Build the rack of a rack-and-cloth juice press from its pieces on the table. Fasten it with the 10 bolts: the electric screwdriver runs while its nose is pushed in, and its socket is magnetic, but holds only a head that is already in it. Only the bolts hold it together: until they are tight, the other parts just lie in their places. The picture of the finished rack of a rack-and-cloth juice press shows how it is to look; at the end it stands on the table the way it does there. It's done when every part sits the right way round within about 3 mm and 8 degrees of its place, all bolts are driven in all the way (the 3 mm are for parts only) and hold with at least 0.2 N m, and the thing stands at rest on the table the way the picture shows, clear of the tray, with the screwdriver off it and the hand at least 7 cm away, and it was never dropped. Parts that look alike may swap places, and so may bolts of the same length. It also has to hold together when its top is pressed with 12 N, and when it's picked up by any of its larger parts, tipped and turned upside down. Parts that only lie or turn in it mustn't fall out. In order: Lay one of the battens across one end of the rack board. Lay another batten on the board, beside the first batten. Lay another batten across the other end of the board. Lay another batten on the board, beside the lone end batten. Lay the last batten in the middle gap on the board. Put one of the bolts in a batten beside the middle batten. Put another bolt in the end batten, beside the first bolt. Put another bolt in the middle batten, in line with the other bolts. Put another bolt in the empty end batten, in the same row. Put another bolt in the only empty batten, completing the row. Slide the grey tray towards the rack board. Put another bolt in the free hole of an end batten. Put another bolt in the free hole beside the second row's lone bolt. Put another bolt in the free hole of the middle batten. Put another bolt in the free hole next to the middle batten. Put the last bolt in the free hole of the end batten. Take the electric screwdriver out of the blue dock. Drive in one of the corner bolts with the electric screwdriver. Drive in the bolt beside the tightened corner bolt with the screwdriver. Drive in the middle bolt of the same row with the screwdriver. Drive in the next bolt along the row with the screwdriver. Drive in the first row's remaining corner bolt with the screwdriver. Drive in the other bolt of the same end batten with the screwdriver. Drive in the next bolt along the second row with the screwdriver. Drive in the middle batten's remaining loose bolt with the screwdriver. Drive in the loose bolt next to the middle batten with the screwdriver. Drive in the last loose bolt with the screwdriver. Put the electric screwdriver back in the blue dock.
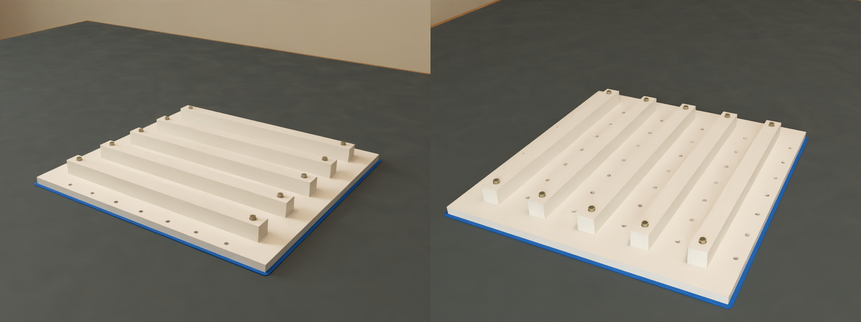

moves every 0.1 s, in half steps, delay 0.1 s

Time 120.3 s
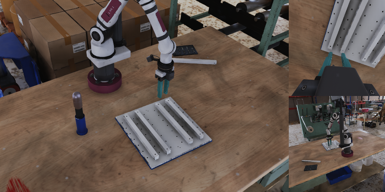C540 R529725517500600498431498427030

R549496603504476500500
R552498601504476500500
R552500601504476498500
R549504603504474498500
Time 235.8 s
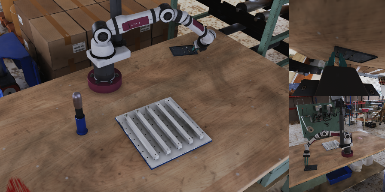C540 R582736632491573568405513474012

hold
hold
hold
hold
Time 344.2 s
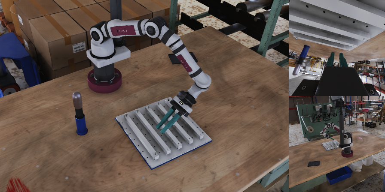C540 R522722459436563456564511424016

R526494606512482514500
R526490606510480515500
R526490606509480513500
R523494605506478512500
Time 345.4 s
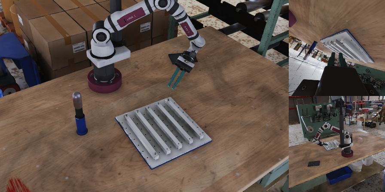C540 R538719524451554432587534465012

R529506604503476496500
R528506611504478495500
R529510613506478495500
R531514608507480492500
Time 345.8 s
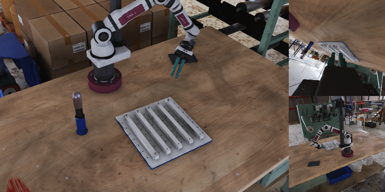C540 R544720545465556425593533481012

R532514605506482490500
R532512610508482489500
R533512611511484487500
R531514612513486486500
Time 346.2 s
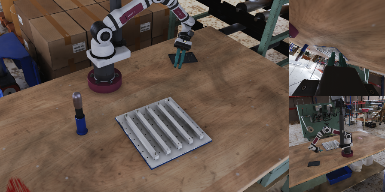C540 R550722567479561424596527495012

R529518613513486486500
R527518610515488485500
R527516608517490485500
R524516607519490484500
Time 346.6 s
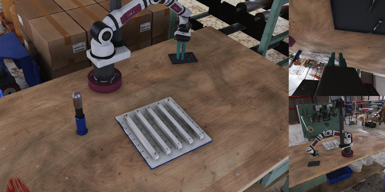C540 R555725587490568427598519504012

R524516607520490483500
R525518609522490482500
R525526595519490485500
R519534576514492488500
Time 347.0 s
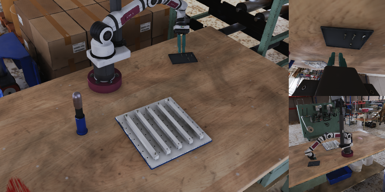C540 R560728611504578438599505513012

R514536549510494493500
R509532527506496495500
R506522511
R502514504
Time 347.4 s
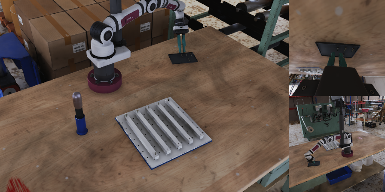C540 R563735620510581442599500517012

R501508502
hold
hold
hold
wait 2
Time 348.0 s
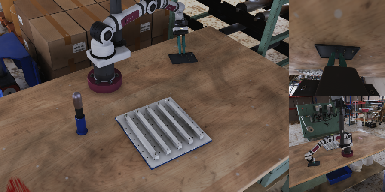C540 R563736620510581442599499517012

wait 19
R501502502
R499508503
R497514504500502500500
R497514504
R501510502
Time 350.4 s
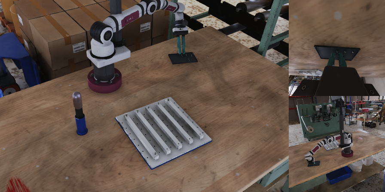C540 R563738621510581442599500517012

R500508500
hold
hold
hold
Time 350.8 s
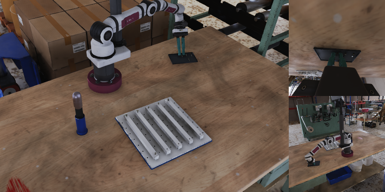C540 R563739621510581442599499516012

R500502500501500502488
hold
hold
hold
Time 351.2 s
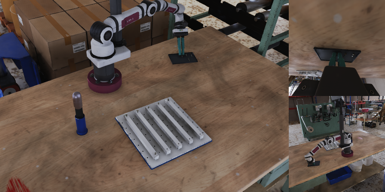C540 R563739621509581442599500516006

hold
R500498500
R500494500
R503486501
R501482502
R500482500
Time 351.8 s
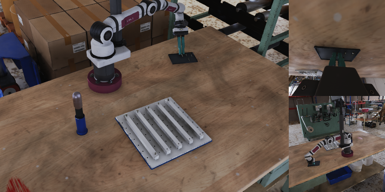C540 R563737621509581443599500516006

R498486501
R500492500
hold
hold
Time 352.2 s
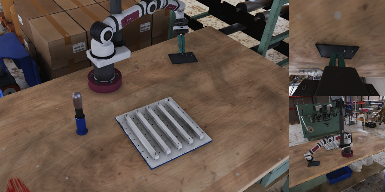C540 R563735621509581443599500516006

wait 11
R500498500
R499492498
R498486496
R494478483499502503500
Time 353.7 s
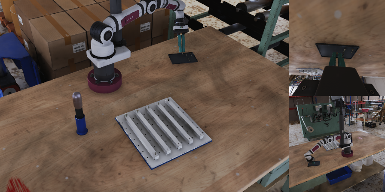C540 R563734621509581443599500516006

R490470463497506508500
R481470433496510518500
R473476408495516525500
R468480399500520531500
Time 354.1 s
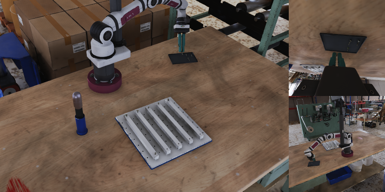C540 R560729611501581441599508512006

R467484402504522534500
R468486408509522531500
R469486410513524529500
R471486414515526528500
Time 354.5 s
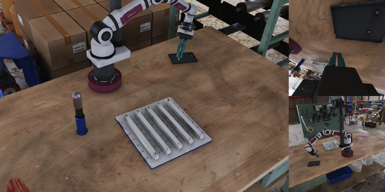C540 R554726592475581447596528498006

R473488417516526526500
R476490423518528522500
R479492425521528519500
R482494426522530516500
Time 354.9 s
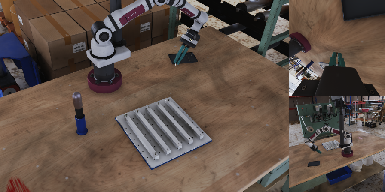C540 R549724577455581462589543487006

R483492428520530512500
R484492430521530510500
R485492431522530507500
R484492434521532505500
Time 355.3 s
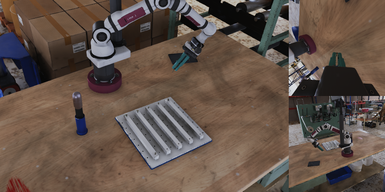C540 R545722561441580489580555475006

R482492435522532504500
R482492435522532502500
R483490437521530498500
R488490437521532496500
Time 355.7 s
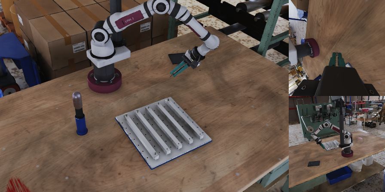C540 R541721547441579516572561467006

R489494436520532494500
R488498434519532493500
R488500434518530491500
R490502433516530487500
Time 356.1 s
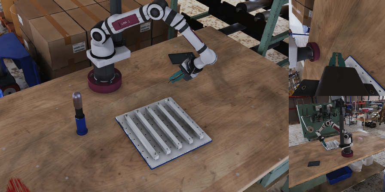C540 R539720536449577538567563461006

R493502434515532485500
R493500434514532484500
R493500429514532484500
R492500428512530480500
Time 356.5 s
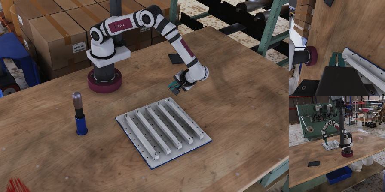C540 R537720521471576559563561453006

R491500426510530479500
R492500423507530478500
R495500421506530477500
R497500420504528473500
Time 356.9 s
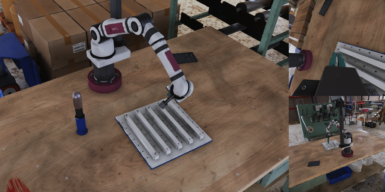C540 R536719507493574567561557445006

R498500418501528472500
R495502412499526471500
R494502406496526471500
R492504405493526470500
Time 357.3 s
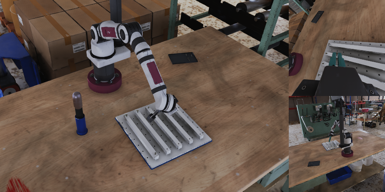C540 R535719487523570567559545433006

R489504404492524471500
R486504404489522470500
R487502401484522470500
R489504395480520470500
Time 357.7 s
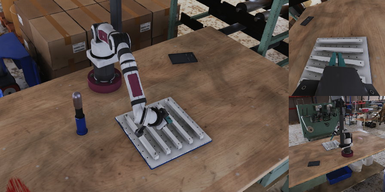C540 R533720467548566558555529422006

R488510394475518474500
R486522408477514482500
R487532428483510489500
R494534458488506495500
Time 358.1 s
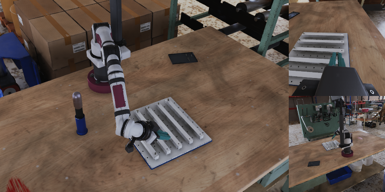C540 R530723448564564543550509414006

R500530482
R503520496
R504510500
R503504501
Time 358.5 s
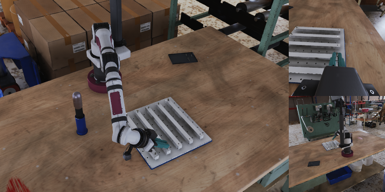C540 R530728444565565539548505412006

hold
hold
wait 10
R502502499
R502504499
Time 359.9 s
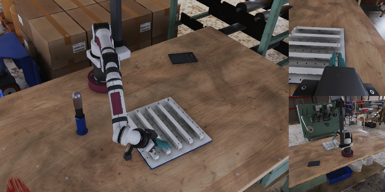C540 R530728444565565539548505412006

R502506499
R502508499
R500510500
R500510500
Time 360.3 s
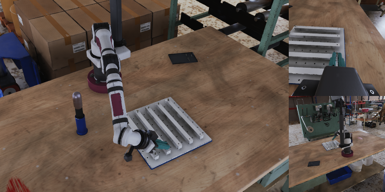C540 R530729444565565539548505412006

R500510500
R500510500
R500508500
R500506500500500500514
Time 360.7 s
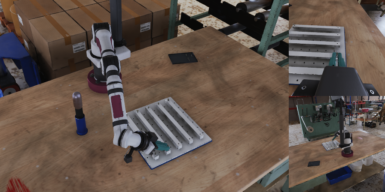C540 R530731444565565539548505412006

R500502500500500500507
hold
hold
hold
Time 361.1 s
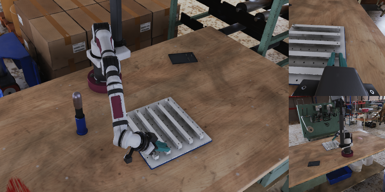C540 R530732444565565539548505412013

hold
hold
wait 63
R500492500
R501480502
